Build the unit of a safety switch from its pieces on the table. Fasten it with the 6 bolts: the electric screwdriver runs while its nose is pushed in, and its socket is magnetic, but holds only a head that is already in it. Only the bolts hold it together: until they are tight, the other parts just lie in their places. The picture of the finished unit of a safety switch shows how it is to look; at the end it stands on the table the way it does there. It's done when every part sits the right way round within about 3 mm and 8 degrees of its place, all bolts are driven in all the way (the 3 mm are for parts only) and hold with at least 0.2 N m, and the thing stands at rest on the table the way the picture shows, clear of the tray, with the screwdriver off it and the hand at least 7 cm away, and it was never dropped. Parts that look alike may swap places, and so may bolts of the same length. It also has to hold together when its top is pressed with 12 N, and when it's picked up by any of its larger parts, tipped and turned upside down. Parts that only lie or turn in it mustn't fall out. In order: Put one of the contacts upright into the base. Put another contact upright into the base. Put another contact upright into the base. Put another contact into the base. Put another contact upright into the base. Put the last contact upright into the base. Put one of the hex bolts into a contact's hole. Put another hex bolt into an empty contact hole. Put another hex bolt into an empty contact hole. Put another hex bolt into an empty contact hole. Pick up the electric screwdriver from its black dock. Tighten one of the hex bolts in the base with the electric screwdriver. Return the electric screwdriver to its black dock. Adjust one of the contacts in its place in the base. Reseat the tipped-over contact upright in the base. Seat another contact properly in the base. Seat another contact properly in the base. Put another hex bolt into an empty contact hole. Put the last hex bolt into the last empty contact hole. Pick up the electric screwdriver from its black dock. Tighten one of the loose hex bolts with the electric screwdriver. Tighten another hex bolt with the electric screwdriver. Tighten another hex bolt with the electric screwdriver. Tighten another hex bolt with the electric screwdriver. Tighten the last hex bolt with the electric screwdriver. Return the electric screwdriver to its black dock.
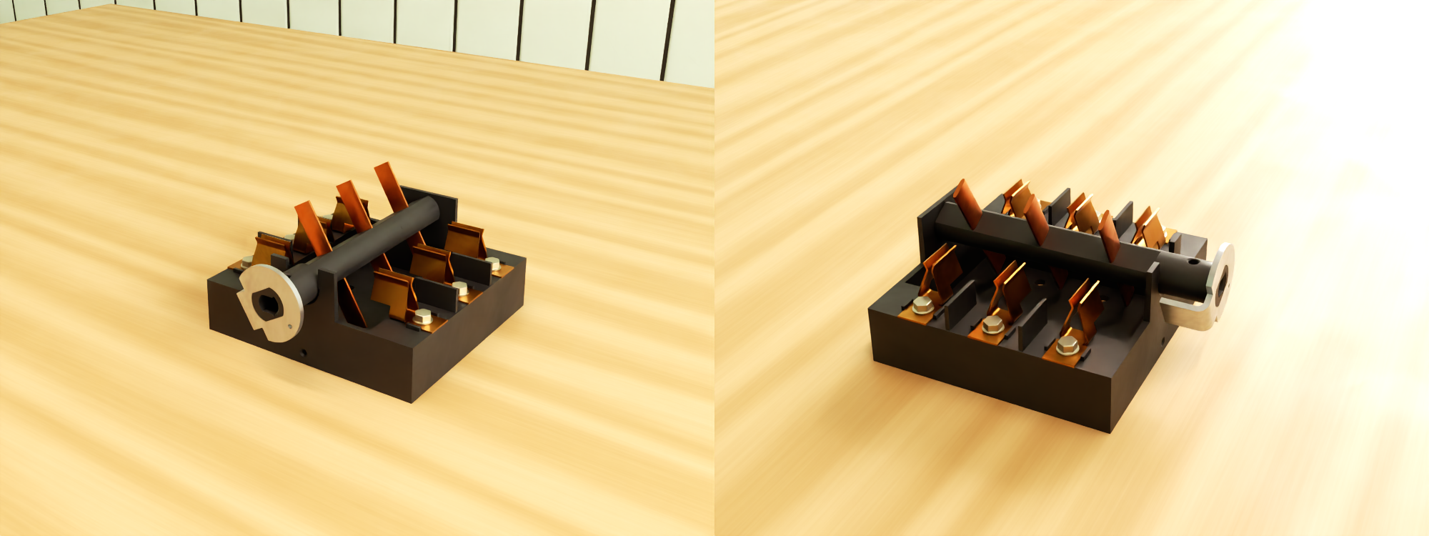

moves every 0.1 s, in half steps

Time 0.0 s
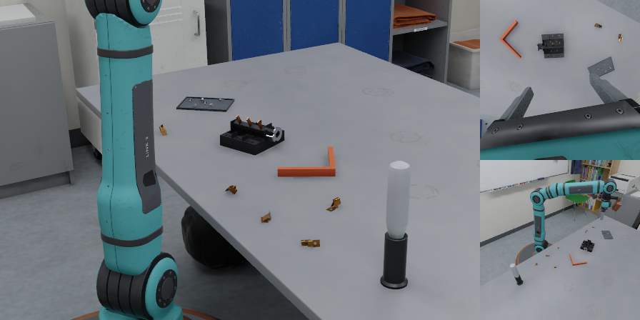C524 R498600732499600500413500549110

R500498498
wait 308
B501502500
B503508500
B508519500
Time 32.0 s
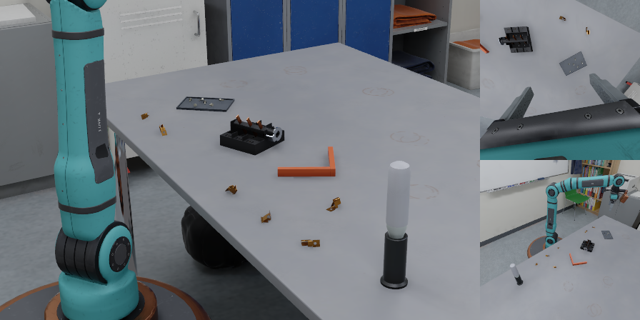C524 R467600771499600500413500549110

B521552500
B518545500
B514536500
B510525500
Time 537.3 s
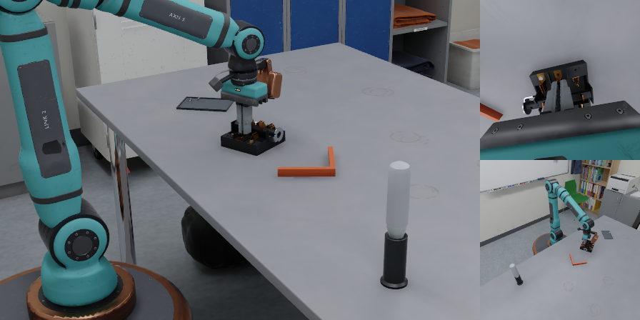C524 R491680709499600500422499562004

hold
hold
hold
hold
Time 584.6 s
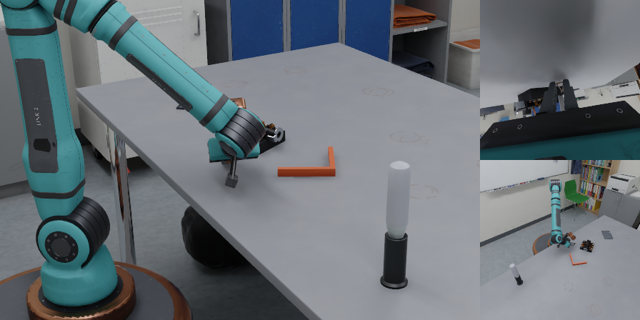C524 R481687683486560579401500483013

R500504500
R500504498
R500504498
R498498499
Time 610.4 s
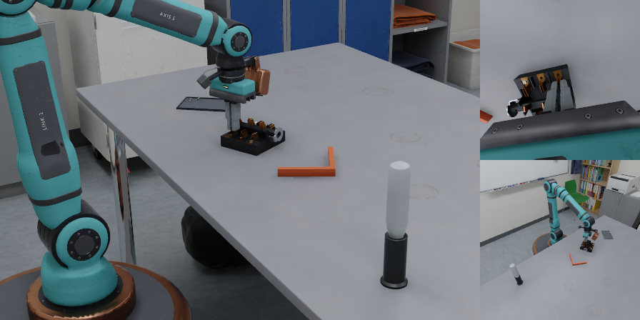C524 R484680714500600501422499562004

hold
hold
hold
hold
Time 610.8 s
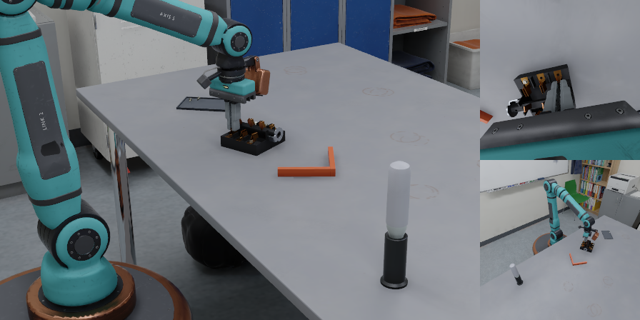C524 R484680714500600501422499562004

hold
R498500499500500500515
R498500499500500500506
R498498499
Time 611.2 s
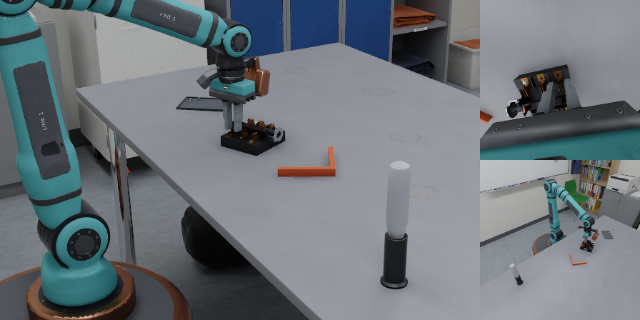C524 R484680714499600501422499562019

R498496499500500500497
hold
R500498500500500500497
R500498500
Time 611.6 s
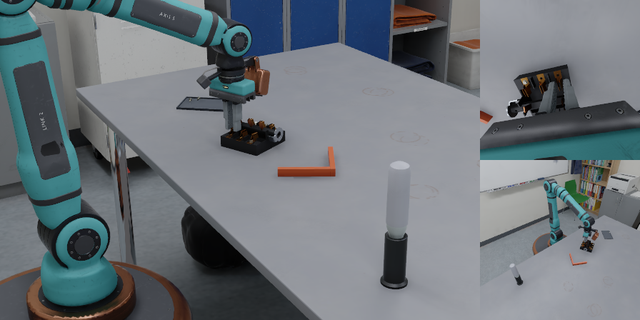C524 R484680714499600500422499562013

R500498500500500500497
R498498499500500500497
hold
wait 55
R500496498
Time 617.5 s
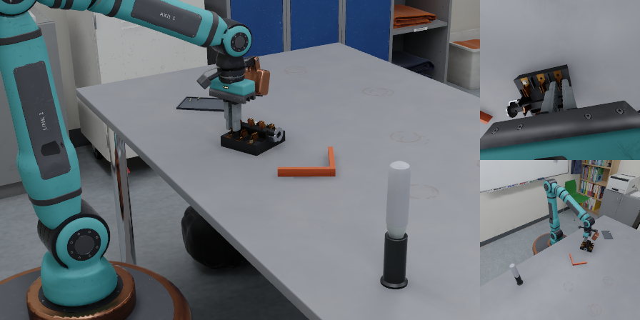C524 R484680714499600500422499562010

R500488498
R498478500500502500500
R498460500500506500500
R498446500500512500500
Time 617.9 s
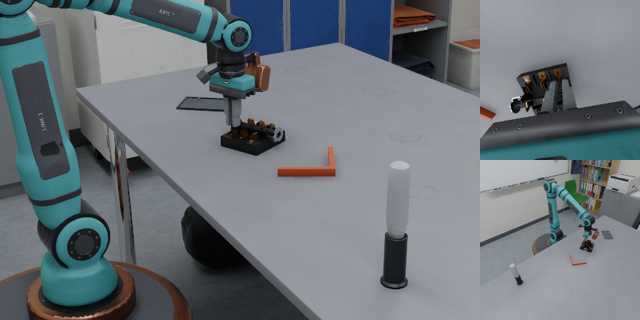C524 R484677714499600500422499563010

R500440502500526500500
R503446505500542500500
R506460509500560500500
R509476510500570500500
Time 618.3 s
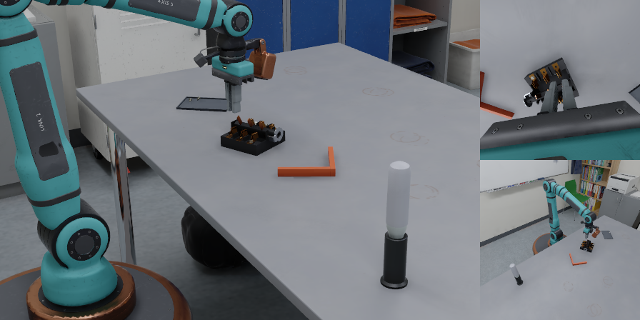C524 R484668715499600500438499578010

R509488510500578500500
R509494510500580500500
R509496510500580500500
R509498510500580500500
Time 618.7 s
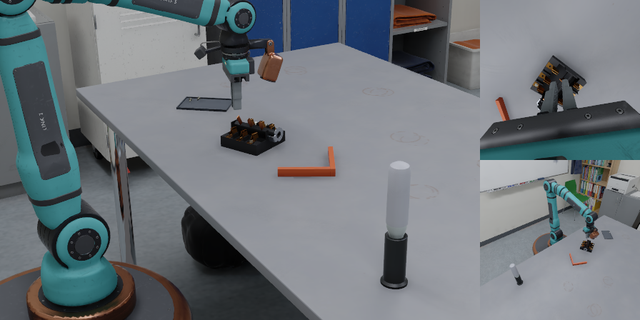C524 R486666717499600501486499599010

R509498510500580500500
R509498512500582500504
R509498512500582500500
R509500512500582500497
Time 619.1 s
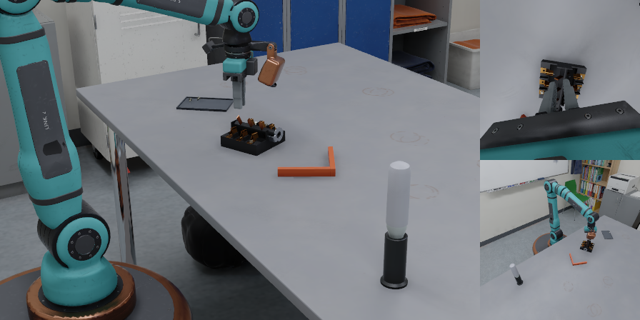C524 R488667719499600501534500594014

R509498512500580500500
R507498511498580500500
R507498511498580500500
R507498513500582500500
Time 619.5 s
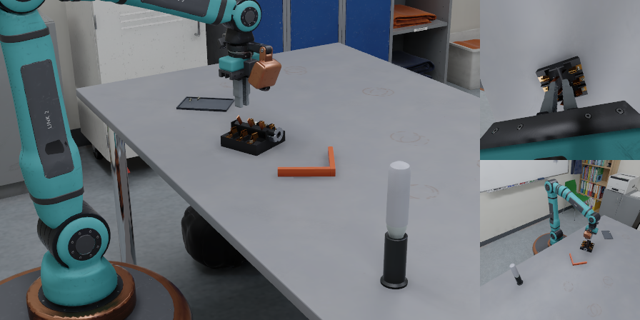C524 R490667722499600500574501567011

R509498512500582500500
R509498512500582500500
R509498510500580500500
R509498510500580500500
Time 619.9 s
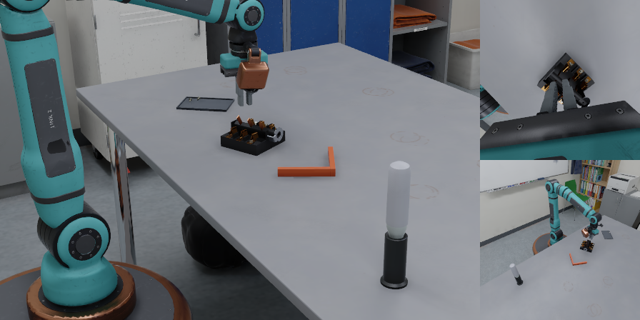C524 R492667724499600501597501525011

R509496510500580500500
R509498510500582500504
R507502513500582500500
R507508513500580500497
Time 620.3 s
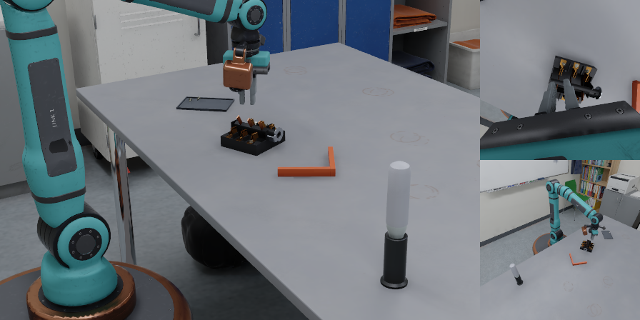C524 R493667726499600501597501476015

R507518513500574500500
R506528509500566500500
R504536507500552500500
R501538506500536500500
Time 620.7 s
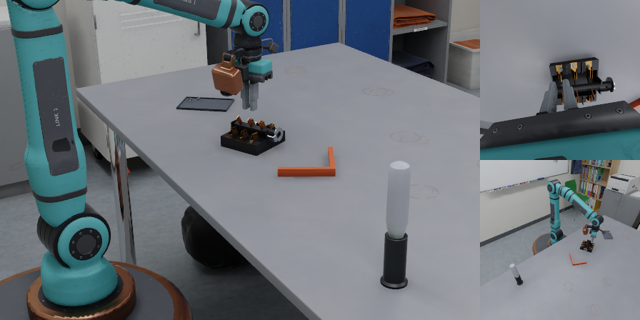C524 R495672727499600500581501442012

R501532504
R500524500500508500500
hold
hold
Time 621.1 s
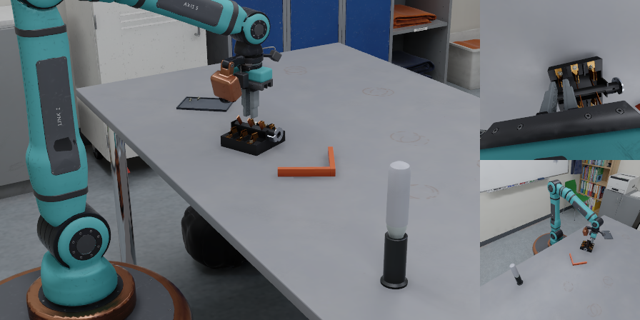C524 R495676728499600500578501437012

hold
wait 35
R498500499
R498504499
R498508499
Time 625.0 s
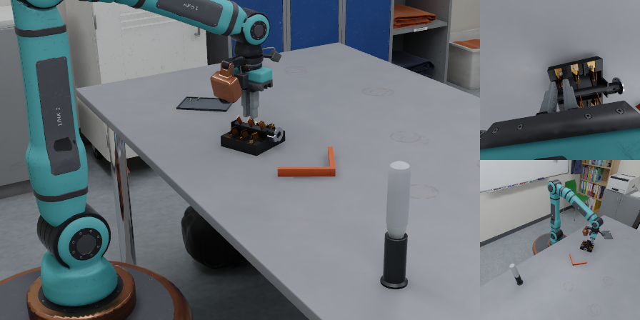C524 R495677728499600500578501437012

R500512498
R500514498
R500512498
R498508499
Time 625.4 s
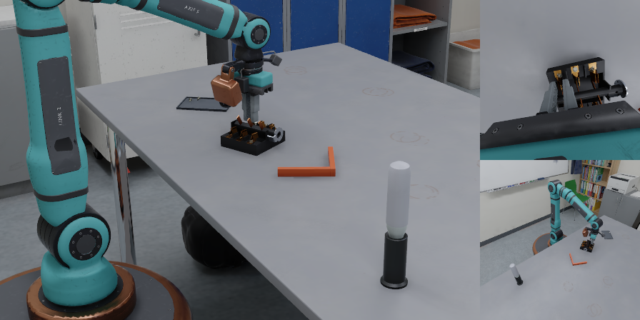C524 R495679728499600500578501437012

hold
hold
R498498500502500500497
hold
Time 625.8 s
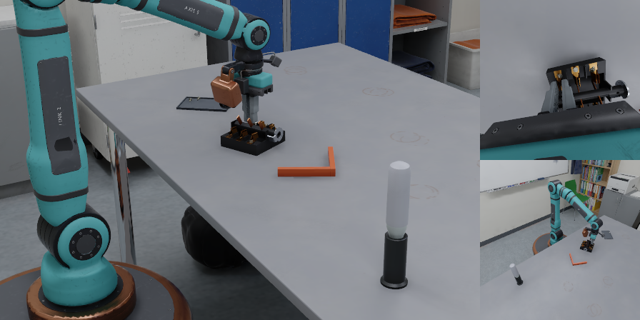C524 R495680728499600501578501437009

R498498499500500500497
hold
hold
hold
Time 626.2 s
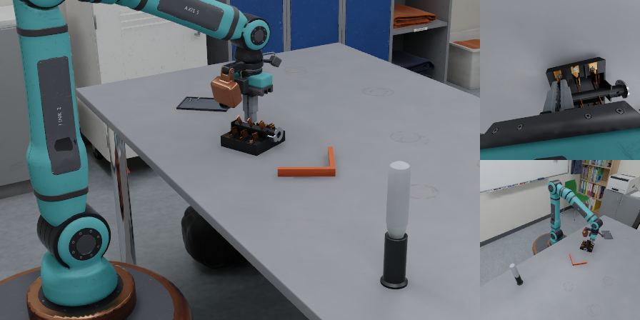C524 R495680727499600500578501437005

hold
hold
hold
hold
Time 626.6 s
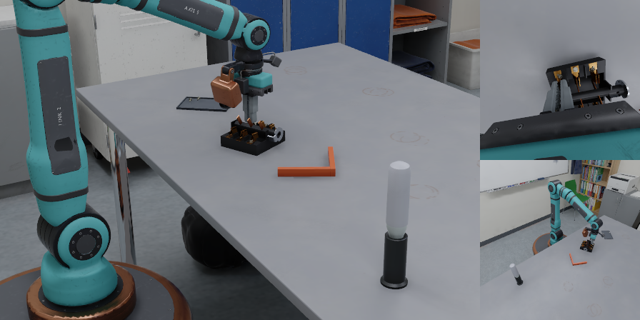C524 R495680727499600500578501437005

hold
hold
R500496500
R498494500
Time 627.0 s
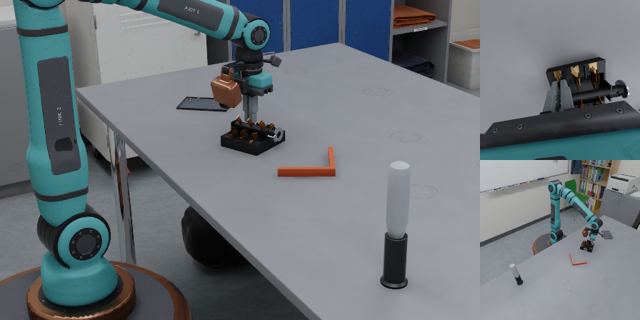C524 R495680728499600500578501437005

R498492499
R498492499
R498492499
hold
